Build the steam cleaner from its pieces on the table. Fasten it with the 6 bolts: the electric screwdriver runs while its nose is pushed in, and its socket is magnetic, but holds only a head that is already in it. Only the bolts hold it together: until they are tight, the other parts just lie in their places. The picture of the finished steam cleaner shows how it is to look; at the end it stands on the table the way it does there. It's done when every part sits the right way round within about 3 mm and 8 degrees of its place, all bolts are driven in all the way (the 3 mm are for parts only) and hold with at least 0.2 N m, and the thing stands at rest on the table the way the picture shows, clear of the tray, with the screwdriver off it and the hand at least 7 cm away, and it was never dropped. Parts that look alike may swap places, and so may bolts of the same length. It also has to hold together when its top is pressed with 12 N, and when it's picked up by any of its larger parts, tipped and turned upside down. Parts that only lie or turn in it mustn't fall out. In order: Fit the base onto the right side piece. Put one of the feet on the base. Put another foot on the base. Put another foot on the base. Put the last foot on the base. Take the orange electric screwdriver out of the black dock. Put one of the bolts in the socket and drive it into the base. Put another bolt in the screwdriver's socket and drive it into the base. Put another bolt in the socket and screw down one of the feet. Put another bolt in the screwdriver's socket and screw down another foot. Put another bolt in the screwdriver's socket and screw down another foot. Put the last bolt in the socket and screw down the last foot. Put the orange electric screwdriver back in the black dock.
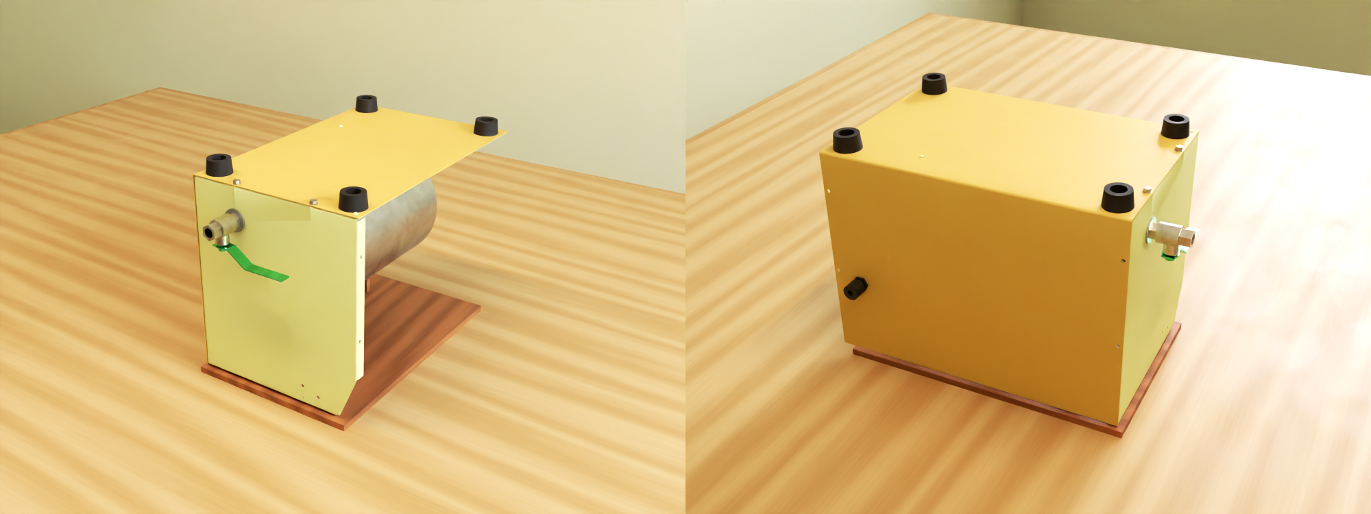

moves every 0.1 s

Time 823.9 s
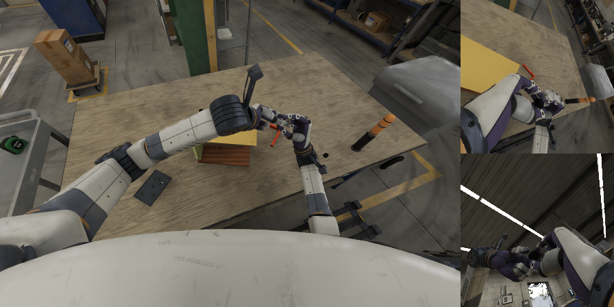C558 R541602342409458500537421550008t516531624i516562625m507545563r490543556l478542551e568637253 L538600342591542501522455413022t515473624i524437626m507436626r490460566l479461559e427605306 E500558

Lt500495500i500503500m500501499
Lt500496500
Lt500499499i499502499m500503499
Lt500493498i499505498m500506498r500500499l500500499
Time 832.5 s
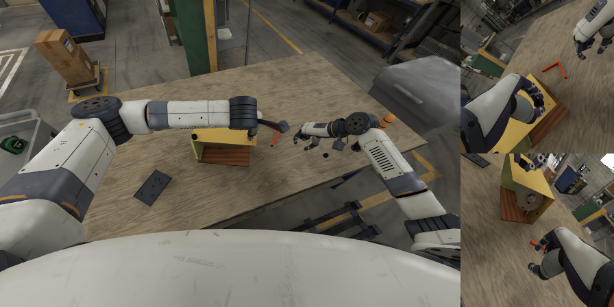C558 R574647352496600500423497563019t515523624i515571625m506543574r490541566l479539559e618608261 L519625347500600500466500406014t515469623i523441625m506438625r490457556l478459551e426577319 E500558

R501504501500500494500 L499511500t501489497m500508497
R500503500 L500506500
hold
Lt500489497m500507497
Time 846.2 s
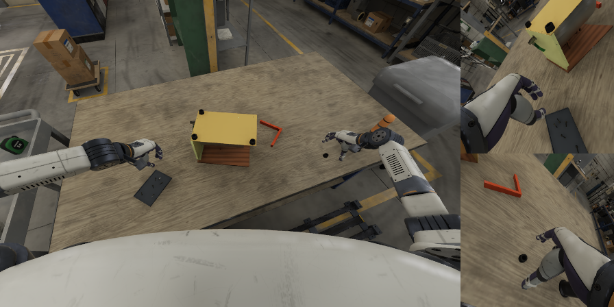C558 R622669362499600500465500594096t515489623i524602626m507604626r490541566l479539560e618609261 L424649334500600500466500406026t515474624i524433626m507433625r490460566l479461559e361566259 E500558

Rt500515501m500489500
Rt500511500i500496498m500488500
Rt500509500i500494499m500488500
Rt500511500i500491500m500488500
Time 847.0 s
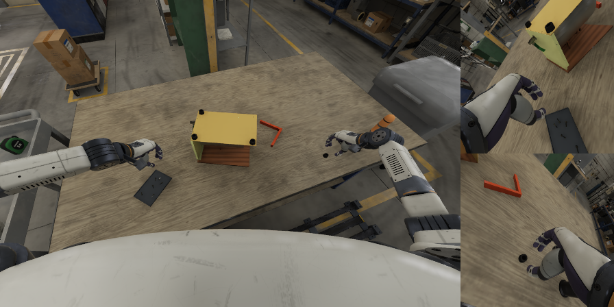C558 R622669362499600500465500594042t515517625i523576626m507573626r490541566l479539560e618609261 L424649334500600500466500406026t515474624i524433626m507433625r490460566l479461559e361566259 E500558

Rt500503500i500494500
Rt500500499i500497499
Rt501507498i500493499m500495499r500500498l500500499
Rt500502500i500499500m500499500r500499500l501500500
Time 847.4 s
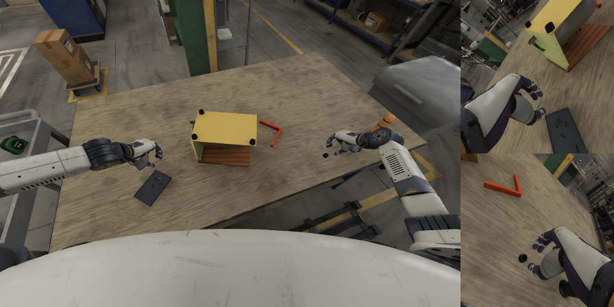C558 R622669362499600500465500594030t515524624i523568625m506569625r490541565l479539559e618609261 L424649334500600500466500406026t515474624i524433626m507433625r490460566l479461559e361566259 E500558

Rl500500501
Rm500502500r500500501l500500501
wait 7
R498507499
R494515497
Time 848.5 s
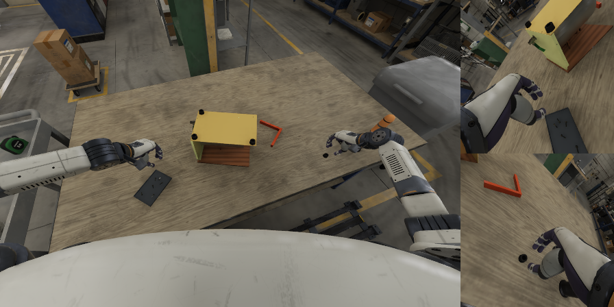C558 R622670362499600500465500594032t515523625i523570626m507570625r490540566l479539560e617609261 L424649334500600500466500406026t515474624i524433626m507433625r490460566l479461559e361566259 E500558

R493522496
R494523497
R497519498
R498514499
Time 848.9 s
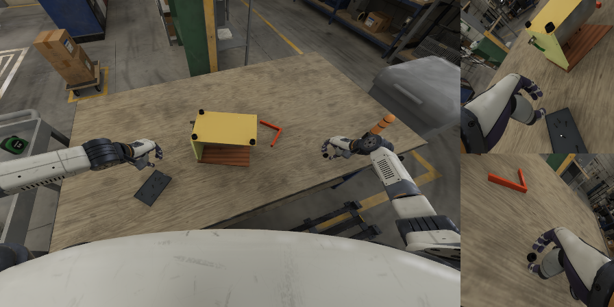C558 R620678361499600500465500594032t515523625i523570626m507570625r490540566l479539560e614612261 L424649334500600500466500406026t515474624i524433626m507433625r490460566l479461559e361566259 E500558

R500508500
R500504501
hold
hold
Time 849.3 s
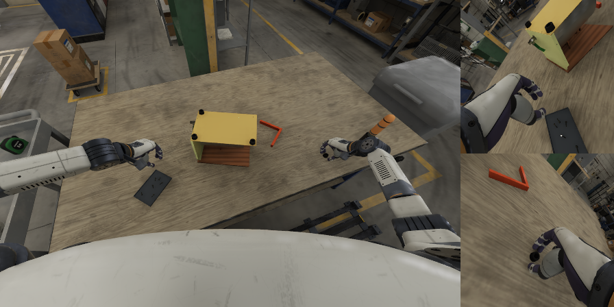C558 R619681361499600500465500594032t515523625i523570626m507570625r490540566l479539560e613613262 L424649334500600500466500406026t515474624i524433626m507433625r490460566l479461559e361566259 E500558

Rt500504500i500497500m500498500
Rt500506500i500495500m500495500
Rt500506500i500494500
Rt500506500i500494500m500495500
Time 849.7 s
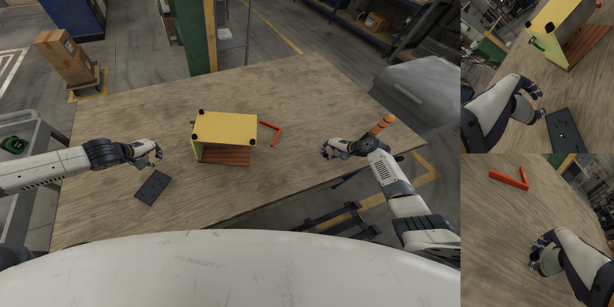C558 R619681361499600500465500594022t515529625i523565626m507566625r490540566l479539560e613613262 L424649334500600500466500406026t515474624i524433626m507433625r490460566l479461559e361566259 E500558

Rm500495500
Rt500506498i500497499m500497499r500500499l500500499
Rt501513496i499494498m499494498r500500497l500500497
Rt501514496i499494498l501500497
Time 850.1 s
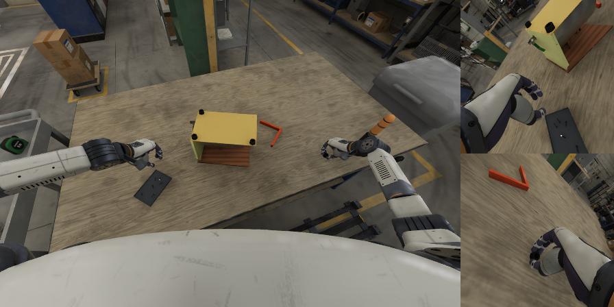C558 R619681361499600500465500594015t515532624i523561625m506564625r490540565l479539559e613613262 L424649334500600500466500406026t515474624i524433626m507433625r490460566l479461559e361566259 E500558

Rt501513496i499494498m500493497r500500497
Rm500493497r500500497l501501497
Rt501510496r500500497
Rt500510497m500494498r500500497l500500498
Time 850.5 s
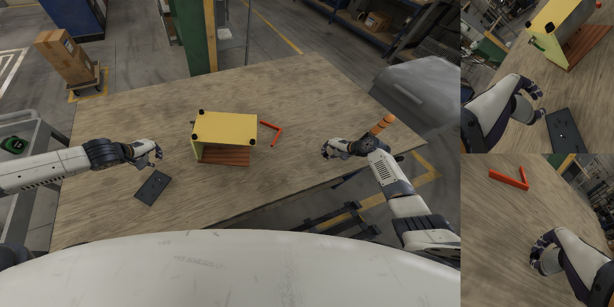C558 R619681360499600500465500594014t515533624i523561625m506563625r490540561l480540555e613613262 L424649334500600500466500406026t515474624i524433626m507433625r490460566l479461559e361566259 E500558

Rr500500497l500500498
Rt500512496m500493497l500500498
Rr500501497l500500498
Rl500501498
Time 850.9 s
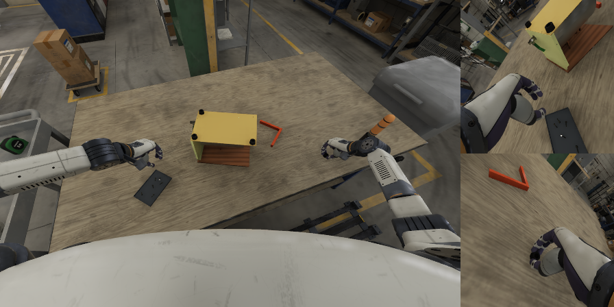C558 R619681360499600500465500594014t515533624i523560625m506563625r490541558l479540552e613613262 L424649334500600500466500406026t515474624i524433626m507433625r490460566l479461559e361566259 E500558

hold
Rr499501499l500501499
hold
Rr500501499l500501500
Rr500502499
hold
R500498500
R500489500
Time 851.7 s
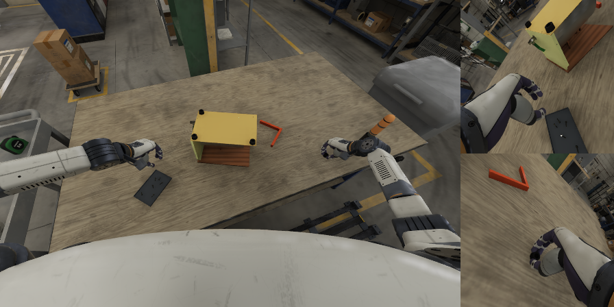C558 R619681361499600500465500594014t515533624i523560625m506563625r490543556l478542551e613613262 L424649334500600500466500406026t515474624i524433626m507433625r490460566l479461559e361566259 E500558

R499477500
R493466501
R485460503
R476460506
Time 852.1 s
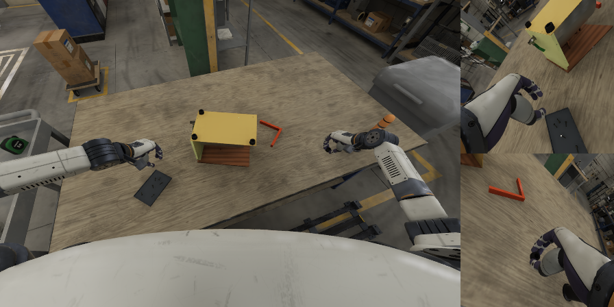C558 R615667361500600500465500594014t515533624i523560625m506563625r490543556l478542551e617609259 L424649334500600500466500406026t515474624i524433626m507433625r490460566l479461559e361566259 E500558

R469462508
R465463508
R463463508
R461464509
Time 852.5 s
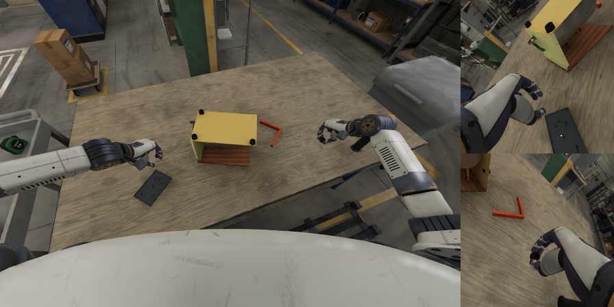C558 R601652364500600500465500594014t515533624i523560625m506563625r490543556l478542551e619607261 L424649334500600500466500406026t515474624i524433626m507433625r490460566l479461559e361566259 E500558

R459465510
R458467510
R459468510
R458469509
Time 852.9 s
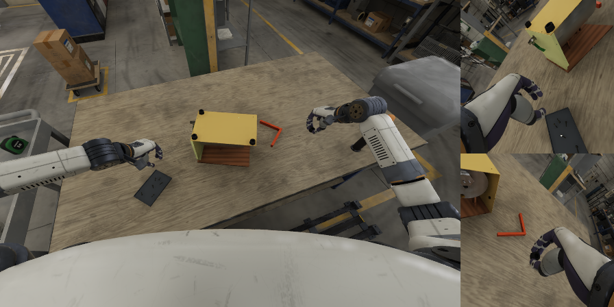C558 R585638368499600500465500594014t515533624i523560625m506563625r490543556l478542551e616607268 L424649334500600500466500406026t515474624i524433626m507433625r490460566l479461559e361566259 E500558

R458470509
R456472509
R455474510
R454478511
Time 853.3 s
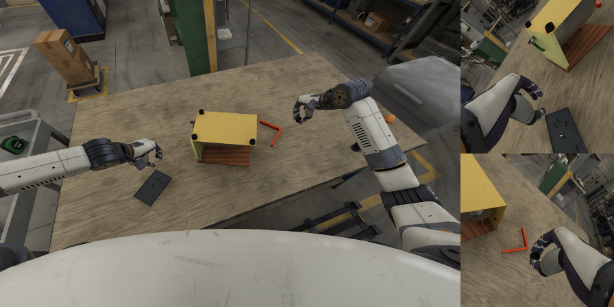C558 R567628372499600500465500594014t515533624i523560625m506563625r490543556l478542551e610608278 L424649334500600500466500406026t515474624i524433626m507433625r490460566l479461559e361566259 E500558

R452480512
R450484512
R449486511
R449490510
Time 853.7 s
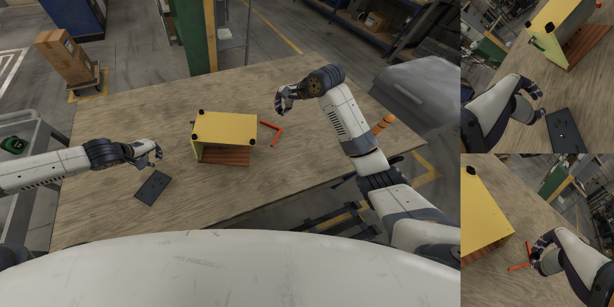C558 R547621376499600500465500594014t515533624i523560625m506563625r490543556l478542551e598608290 L424649334500600500466500406026t515474624i524433626m507433625r490460566l479461559e361566259 E500558

R450493510
R452498509m500492497
R458501508
R469510506t500512497
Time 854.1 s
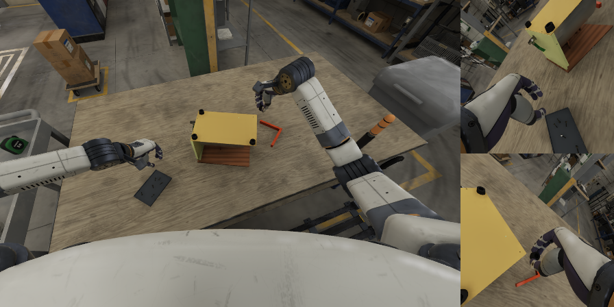C558 R531620379500600500465500594014t515533624i523560625m507563625r490543556l478542551e586608299 L424649334500600500466500406026t515474624i524433626m507433625r490460566l479461559e362566259 E500558

R482517504
R492521502
R499517502t501511497m499493497
R501510501t501510497i500496499
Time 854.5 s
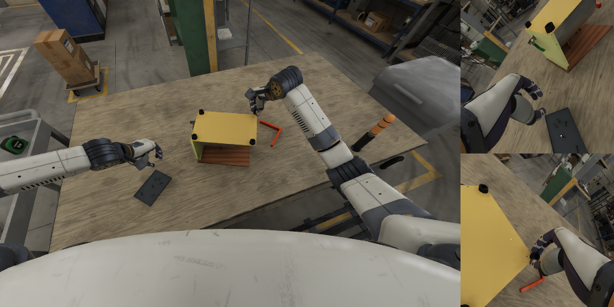C558 R526628381499600500465500594014t515533624i523560625m506563625r490543556l478542551e582610298 L424649334500600500466500406026t515474624i524433626m507433625r490460566l479461559e361566259 E500558

Rt500509497i500497499m499494497 L500500500
Rt500508498m500495498
hold
R500500500
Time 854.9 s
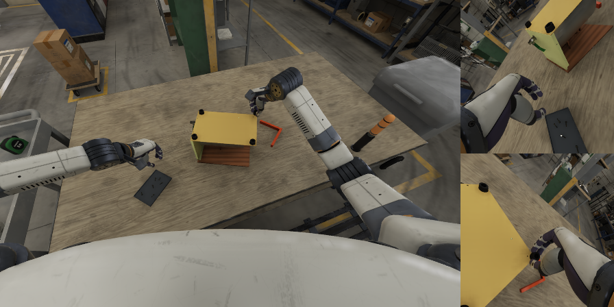C558 R526628381499600500465500594014t515532624i524560625m506563624r490543556l478542551e582610298 L424649334500600500466500406026t515474624i524433626m507433625r490460566l479461559e361566259 E500558

Rt500509497
hold
hold
Rm500494498
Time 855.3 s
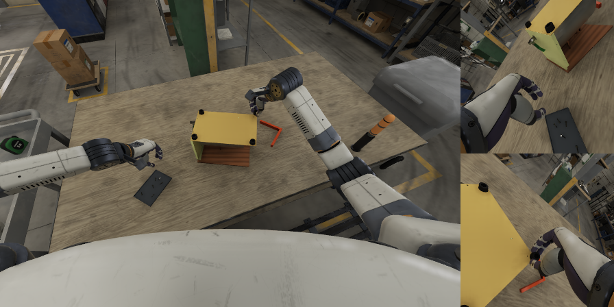C558 R526628381499600500465500594014t515532624i524560625m506563625r490543556l478542551e582610298 L424649334500600500466500406026t515474624i524433626m507433625r490460566l479461559e361566259 E500558

Rt501510497
Rt501511497i499496499m500493497
Rt501512497
hold
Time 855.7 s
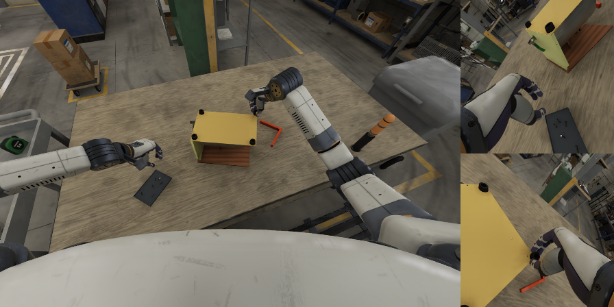C558 R526628381499600500465500594014t515533624i524560625m507563625r490543556l478542551e582610298 L424649334500600500466500406026t515474624i524433626m507433625r490460566l479461559e361566259 E500558

Rt501511497
R499501500t500510497
R496504498t500509497i499497499m499494498
R492508497t500508498
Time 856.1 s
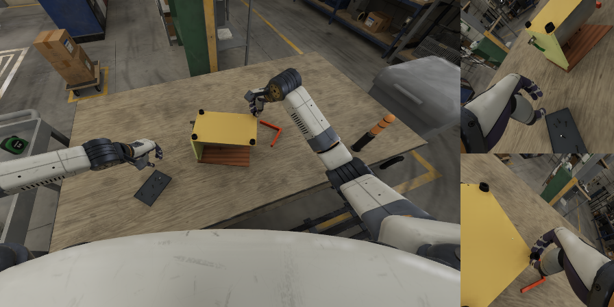C558 R526629381499600500465500594014t515533624i524560625m506563625r490543556l478542551e582611298 L424649334500600500466500406026t515474624i524433626m507433625r490460566l479461559e361566259 E500558

R493510497
R496509499
R499506500m500495498
Rt500506498i500498499m500496498
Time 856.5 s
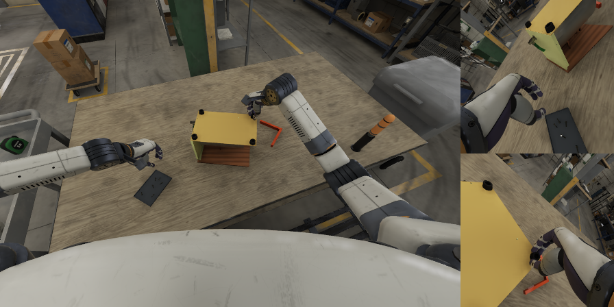C558 R524632380499600500465500594014t515532624i523560625m506563625r490543556l478542551e581612297 L424649334500600500466500406026t515474624i524433626m507433625r490460566l479461559e361566259 E500558

Rt500502500i500499500m500499500
Rt500499500i500501500m500501500
Rt500497500i500503500m500503500
Rt500496500i500504500m500504500
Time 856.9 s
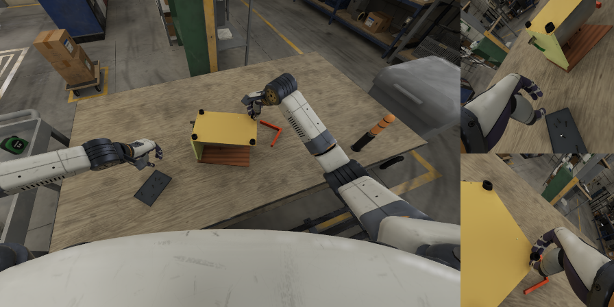C558 R524632380499600500465500594019t515530624i523562625m506565625r490543556l478542551e581612297 L424649334500600500466500406026t515474624i524433626m507433625r490460566l479461559e361566259 E500558

hold
Rt500497500i500503500m500501500r500499502l500499502
hold
Ri500501500
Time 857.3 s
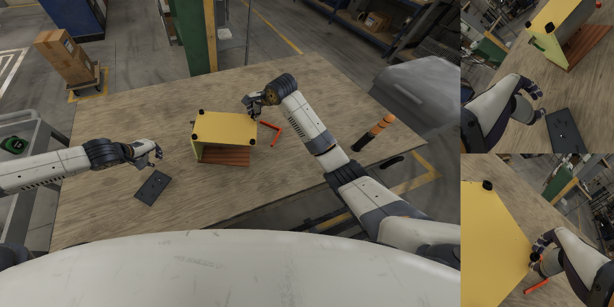C558 R524632380499600500465500594025t515526624i523566625m506567625r490543558l479541553e581612297 L424649334500600500466500406026t515474624i524433626m507433625r490460566l479461559e361566259 E500558

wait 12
Rr500499501
hold
Rl500500501
hold
Rr500500501
hold
hold
hold
Rr500500501l500499501
hold
hold
hold
hold
hold
Rr500500501
hold
hold
Ri500501500l500500501
hold
hold
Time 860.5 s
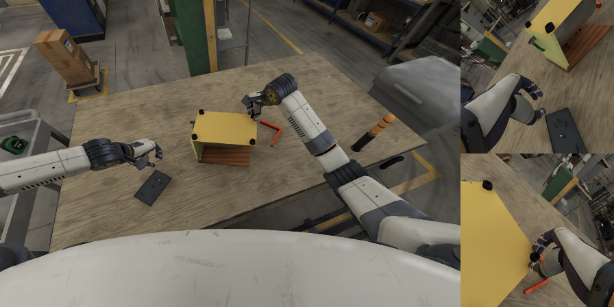C558 R524632380499600500465500594025t515526624i523566625m506567625r490542561l478540556e581612297 L424649334500600500466500406026t515474624i524433626m507433625r490460566l479461559e361566259 E500558

Rr500499501
hold
hold
hold
hold
hold
hold
hold
hold
Rl500500501
Rr500500501
hold
hold
hold
hold
hold
hold
hold
hold
hold
hold
hold
hold
hold
hold
Rr500500501l501499501
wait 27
Rr500500501
Rl500500501
hold
hold
hold
hold
R500498500 L500496500
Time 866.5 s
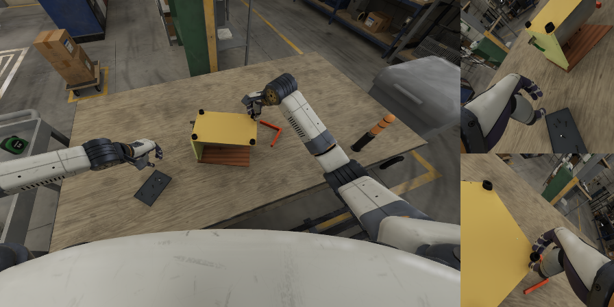C558 R524632380499600500465500594026t515526624i523567625m506567625r490541565l479539559e581612297 L424649334500600500466500406026t515474624i524433626m507433625r490460566l479461559e361566259 E500558

R500493499 L500488500
R500487499m501501501 L500477500
R500482500r500500501 L501467500
R499479501l500500501 L501461500
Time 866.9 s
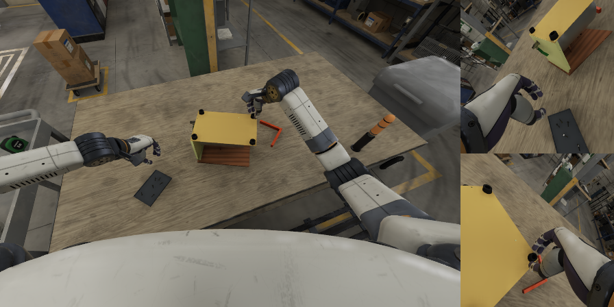C558 R524628380499600500465500594026t515526624i523567625m507568626r490541565l479539559e581611298 L424641334500600500466500406026t515474624i524433626m507433625r490460566l479461559e361564256 E500558

R499477501 L502459501
R499479500 L501460500
R500480500 L500463500
R501483500 L499467499
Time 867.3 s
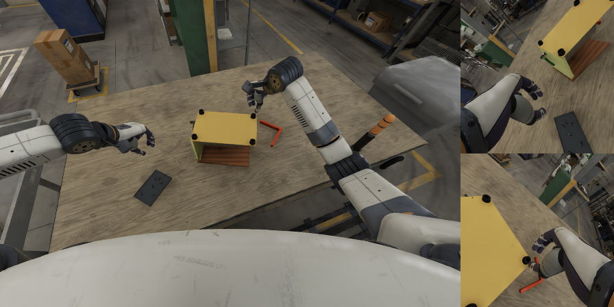C558 R523620380499600500465500594026t515526624i523567625m507568626r490541566l479539560e580608301 L425627334500600500466500406026t515474624i524433626m507433625r490460566l479461559e360559253 E500558

R501484500 L499471500
R500488500 L500478500
hold
L500498500
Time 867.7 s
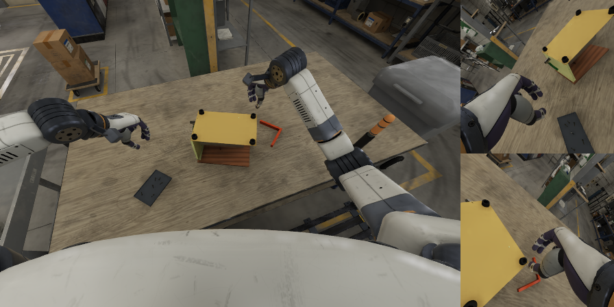C558 R523615380499600500465500594026t515526624i523567625m507568626r490541566l479539560e580606303 L425617334500600500466500406026t515474624i524433626m507433625r490460566l479461559e359558251 E500558

hold
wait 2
B501499500
B503494500
B506483500
